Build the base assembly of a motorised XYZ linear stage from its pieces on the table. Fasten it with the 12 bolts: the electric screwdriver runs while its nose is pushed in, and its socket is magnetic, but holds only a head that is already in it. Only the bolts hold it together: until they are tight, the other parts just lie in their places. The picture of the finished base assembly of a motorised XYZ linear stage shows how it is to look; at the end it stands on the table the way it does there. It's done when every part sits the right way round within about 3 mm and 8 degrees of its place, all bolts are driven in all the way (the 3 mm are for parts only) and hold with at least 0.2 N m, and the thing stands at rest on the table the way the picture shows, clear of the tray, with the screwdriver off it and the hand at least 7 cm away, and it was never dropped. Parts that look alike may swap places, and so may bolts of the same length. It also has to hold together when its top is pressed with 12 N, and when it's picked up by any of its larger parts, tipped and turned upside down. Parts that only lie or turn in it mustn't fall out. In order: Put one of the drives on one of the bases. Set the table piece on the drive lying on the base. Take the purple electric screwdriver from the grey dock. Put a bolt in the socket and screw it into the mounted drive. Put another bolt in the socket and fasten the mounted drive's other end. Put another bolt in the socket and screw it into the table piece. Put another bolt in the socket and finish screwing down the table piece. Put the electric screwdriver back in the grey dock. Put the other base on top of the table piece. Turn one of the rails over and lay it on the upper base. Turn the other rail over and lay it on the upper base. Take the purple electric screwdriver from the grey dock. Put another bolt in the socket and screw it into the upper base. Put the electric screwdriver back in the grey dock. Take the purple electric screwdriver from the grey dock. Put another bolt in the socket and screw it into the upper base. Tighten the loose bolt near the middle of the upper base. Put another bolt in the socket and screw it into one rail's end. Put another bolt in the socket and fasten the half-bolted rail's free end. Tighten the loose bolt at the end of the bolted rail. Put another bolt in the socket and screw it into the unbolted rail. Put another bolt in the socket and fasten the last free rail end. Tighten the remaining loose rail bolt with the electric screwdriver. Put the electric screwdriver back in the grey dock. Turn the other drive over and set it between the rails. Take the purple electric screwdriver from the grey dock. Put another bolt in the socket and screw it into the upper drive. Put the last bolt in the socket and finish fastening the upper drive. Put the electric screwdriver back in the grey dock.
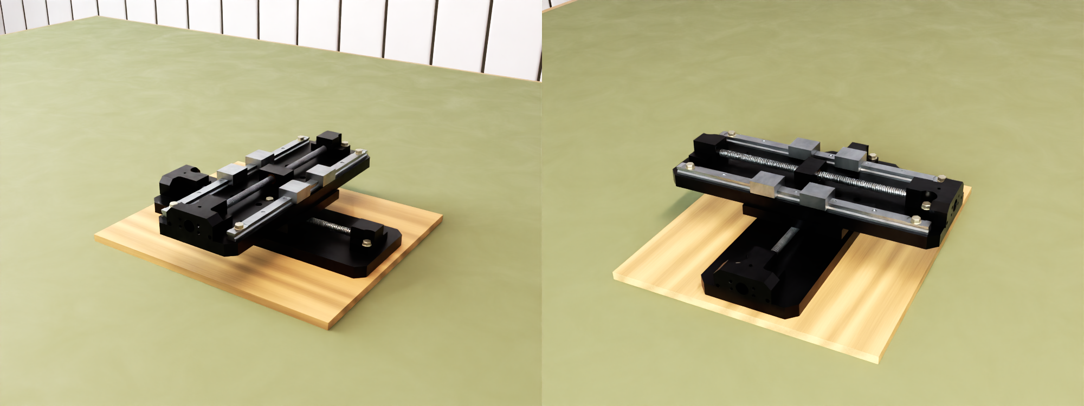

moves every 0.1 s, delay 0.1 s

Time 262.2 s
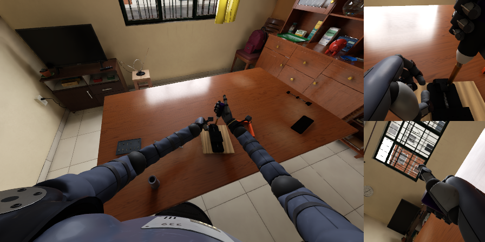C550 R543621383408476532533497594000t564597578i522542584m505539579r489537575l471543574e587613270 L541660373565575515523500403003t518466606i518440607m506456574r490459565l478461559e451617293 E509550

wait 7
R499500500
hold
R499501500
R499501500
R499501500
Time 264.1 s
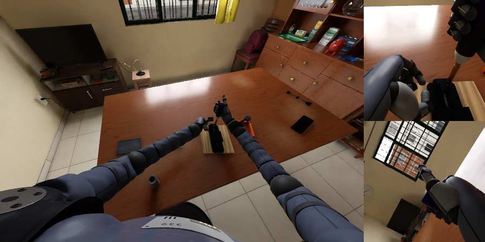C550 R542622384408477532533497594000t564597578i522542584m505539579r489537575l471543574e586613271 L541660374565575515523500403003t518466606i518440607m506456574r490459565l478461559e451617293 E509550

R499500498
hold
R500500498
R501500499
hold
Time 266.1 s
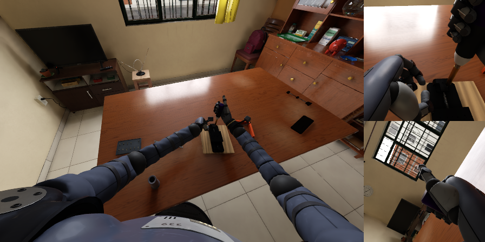C550 R542622384408477531533497594000t564597578i522542584m505539579r489537575l471543574e586613271 L541660373565575515523500403003t518466606i518440607m506456574r490459565l478461559e451617293 E509550

hold
hold
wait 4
R500500500
hold
R499501500
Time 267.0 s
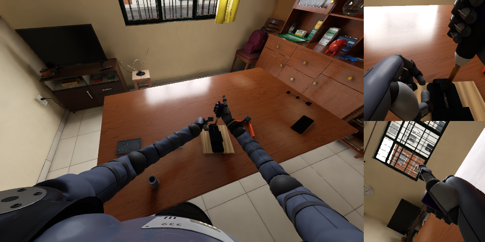C550 R542622384408476531533497594000t564597578i522542584m505539579r489537575l471543574e586613271 L541660373565575515523500403003t518466606i518440607m506456574r490459565l478461559e451617293 E509550

hold
hold
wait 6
R500500499
R500501499
hold
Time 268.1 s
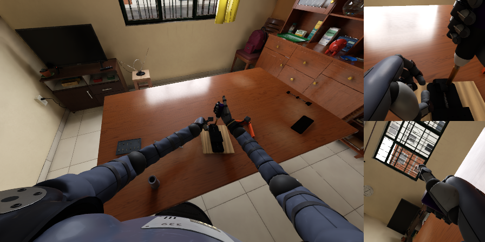C550 R542623384408477531533497594000t564597578i522542584m505539579r489537575l471543574e585613271 L541660373565575515523500403003t518466606i518440607m506456574r490459565l478461559e451617293 E509550

R499501500
R499502500
R499503500
R498504500
R498505500
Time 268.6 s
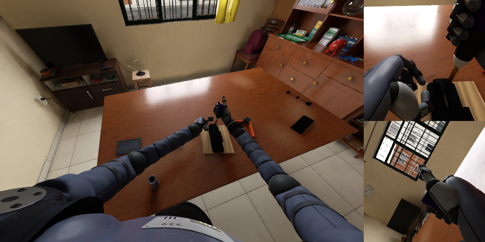C550 R542624384408477531533496594000t564597578i522542584m505539579r489537575l471543574e585613272 L541660374565575515523500403003t518466606i518440607m506456574r490459565l478461559e451617293 E509550

R499505501
R500505501
R500505500
hold
hold
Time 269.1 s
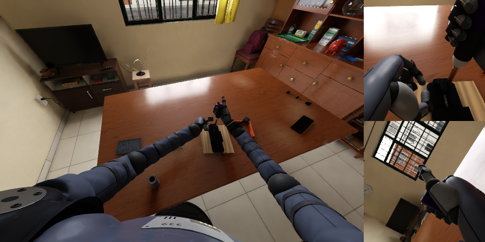C550 R542624384408478531533496594000t565597578i522542584m505539579r489537575l471543574e585613272 L541660374565575515523500403003t518466606i518440607m506456574r490459565l478461559e451617293 E509550

R500505500
hold
hold
R499505499
hold
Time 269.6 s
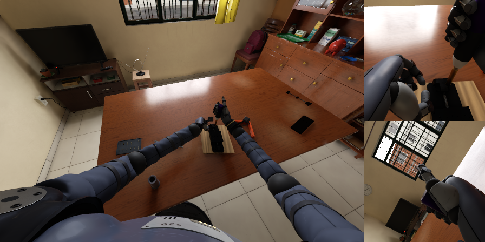C550 R542625384408478531533496594000t565597578i522542584m505539579r489537575l471543574e585613273 L541660374565575515523500403003t518466606i518440607m506456574r490459565l478461559e451617294 E509550

hold
R500505500500500502500
hold
hold
hold
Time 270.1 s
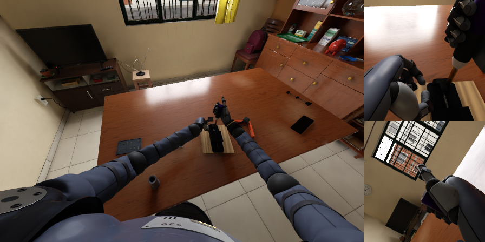C550 R542625384408478531533496594000t565597578i522542584m505539579r489537575l471543574e584613273 L541660374565575515523500403003t518466606i518440607m506456574r490459565l478461559e451617294 E509550

hold
hold
hold
hold
hold
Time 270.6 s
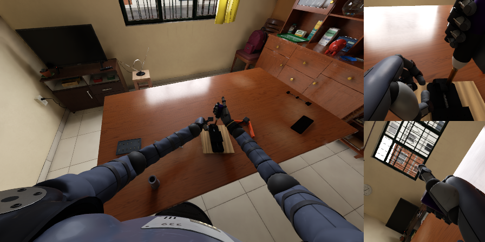C550 R542625384408478531533496594000t565597578i522542584m505539579r489537575l471543574e584613273 L541660374565575515523500403003t518466606i518440607m506456574r490459565l478461559e451617294 E509550

Rr500500495
R499505499
hold
hold
hold
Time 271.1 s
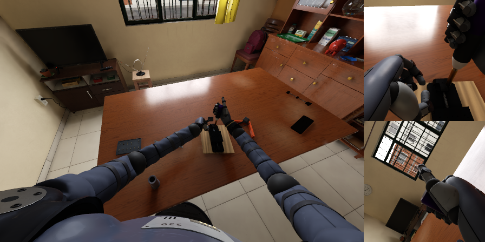C550 R542625384408478531533496594000t565596578i522542584m505539579r489536574l471543574e584613273 L541660374565575515523500403003t518466606i518440607m506456574r490459565l478461559e451617294 E509550

hold
hold
R499505500
hold
hold
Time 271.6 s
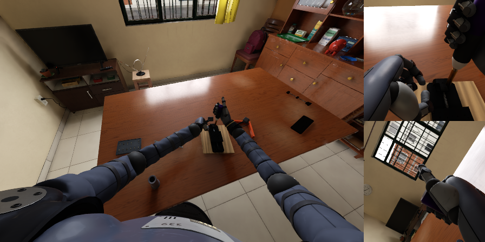C550 R542625384408478531533496594000t565596578i522542584m505539579r489536574l471543574e584613273 L541660374565575515523500403003t518466606i518440607m506456574r490459565l478461559e451617294 E509550

hold
hold
hold
R499505499
hold
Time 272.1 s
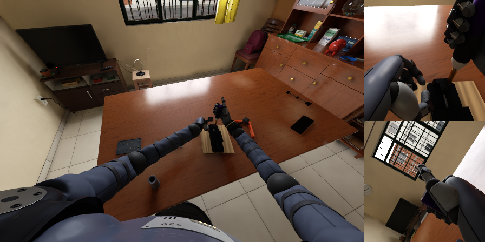C550 R542625384408478531533496594000t565596578i522542584m505539579r489536574l471543574e584613273 L541660374565575515523500403003t518466606i518440607m506456574r490459565l478461559e451617293 E509550

hold
hold
hold
hold
hold
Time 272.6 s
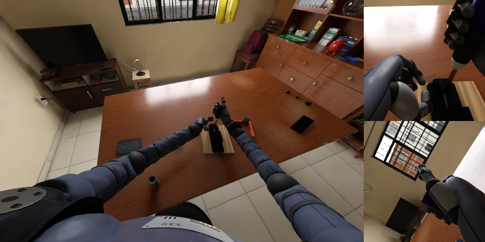C550 R542626384408478531533496594000t565596578i522542584m505539579r489536574l471543574e584613273 L541660374565575515523500403003t518466606i518440607m506456574r490459565l478461559e451617293 E509550

hold
R500505499
hold
hold
Ri500500493m500501493r500501495l501499498
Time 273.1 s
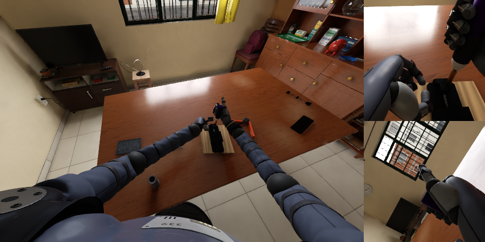C550 R542626384408477531532496595000t564597578i522540584m505538579r489536574l471543573e584613273 L541660374565575515523500403003t518466606i518440607m506456574r490459565l478461559e451617293 E509550

hold
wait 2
R499505499
hold
R500502499
R500500499
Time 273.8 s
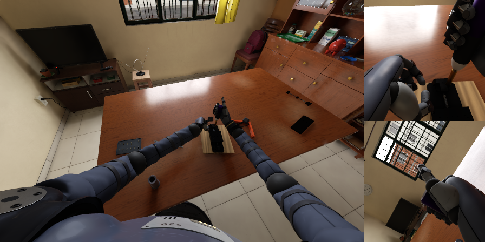C550 R542626384408477531533496594000t565596578i521541584m505538579r489536574l472542573e584613273 L541660374565575515523500403003t518466606i518440607m506456574r490459565l478461559e451617293 E509550

R500500499
R500500499
R500500499
R500500499
hold
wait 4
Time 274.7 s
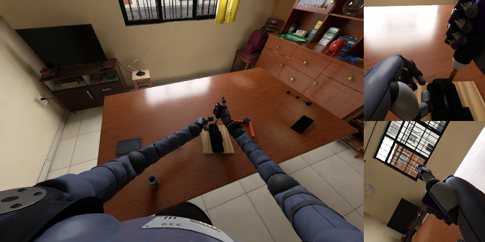C550 R542625383408477531533496594000t565596578i521541584m505538579r489536574l472542573e584614272 L541660373565575515523500403003t518466606i518440607m506456574r490459565l478461559e451617293 E509550

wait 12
R501499501498500501500
R502498503497500501500
R500497503
R498497500499501499500
R497497497501500498500
R497496496502500499500
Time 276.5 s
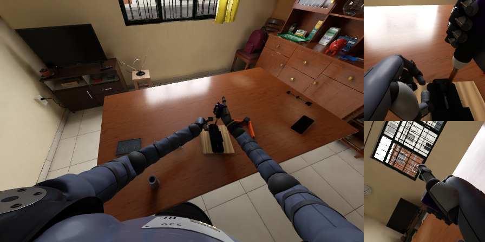C550 R542625384408477532533498594000t564597578i521541584m505538579r489536574l472542573e585613272 L541660373565575515523500403003t518466606i518440607m506456574r490459565l478461559e451617293 E509550

R500496497502500500500
R502497497501500501500
R502497500499501502500
R501497502498501501500
R500498502498500500500
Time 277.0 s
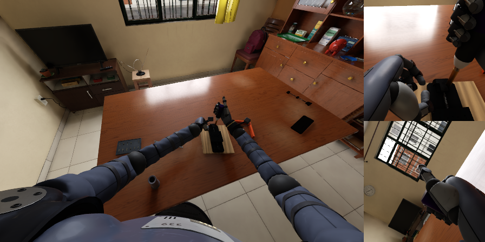C550 R542624383408475531533495594000t564597578i521541584m505538579r489536574l472542573e585614271 L541660373565575515523500403003t518466606i518440607m506456574r490459565l478461559e451617293 E509550

hold
hold
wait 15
R499498500
R499495500
R498491499500500499500
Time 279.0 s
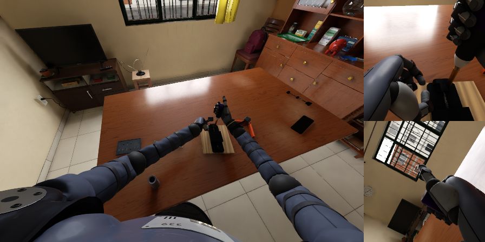C550 R542623384408476531533497594000t564597578i521541584m505538579r489536574l472542573e585613271 L541660373565575515523500403003t518466606i518440607m506456574r490459565l478461559e451617293 E509550

R499488499
R500485499
R500482500
R500482500e505499497
R500485500
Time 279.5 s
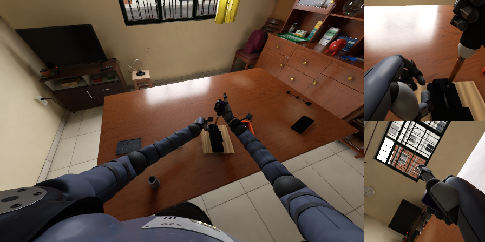C550 R542617384408476531533497594000t564597578i521541584m505538579r489536574l472542573e589612270 L541660373565575515523500403003t518466606i518440607m506456574r490459565l478461559e451617293 E509550

R499490500
R499495500
hold
hold
hold
hold
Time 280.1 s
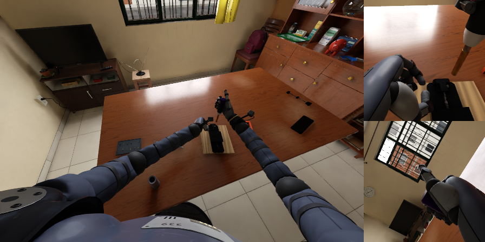C550 R542612384408476531533497594000t564597578i521541584m505538579r489536574l472542573e590612269 L541661373565575515523500403003t518466606i518440607m506456574r490459565l478461559e451617293 E509550

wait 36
L496499499500499500500
L478497495499496502500
L459495491499492504500e469509490
R499499499 L449493488499490505500
L448492485498490506500
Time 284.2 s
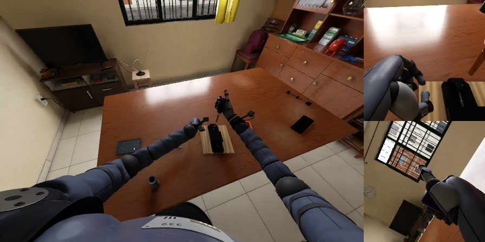C550 R542612384408476531533497594000t564597578i521541584m505538579r489536574l472542573e589612269 L529659371561577519530500405003t518466606i518440607m506456574r490459565l478461559e444619290 E509550

L449491485498490506500e466505486
L450492487498489506500
L449494488498489506500
L448495488497490506500e469499488
L448496487497490506500
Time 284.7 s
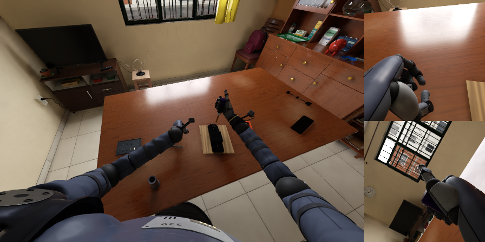C550 R542613384408476531533497594000t564597578i521541584m505538579r489536574l472542573e590612269 L501656364547584527548501412003t518466606i518440607m506456574r490459565l478461559e426622282 E509550

L449497487497489506500
L450499487497489505500e472496487
L451500487497490505500
L450501488496490505500
L449500488496489505500
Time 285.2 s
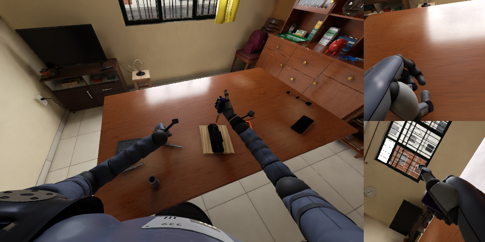C550 R542612384408476531533497594000t564597578i521541584m505538579r489536574l472542573e590612269 L474655357534589530564501423003t518466606i518440607m506456574r490459565l478461559e411620275 E509550

L448500489496489505500e474489489
L449501489495489505500
L449502489495490505500
L450504488496490505500
L451508488496490505500e478487488
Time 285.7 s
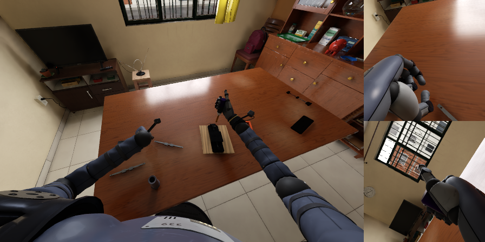C550 R542612384408476531533497594000t564597578i521541584m505538579r489536574l472542573e590612269 L446656351520594527578502437003t518466606i518440607m506456574r490459565l478461559e397615267 E509550

L452512488495490504500
L452514489495489503500
L453515489495490503500
L457514489496491504500e485488491
L462512490496492503500
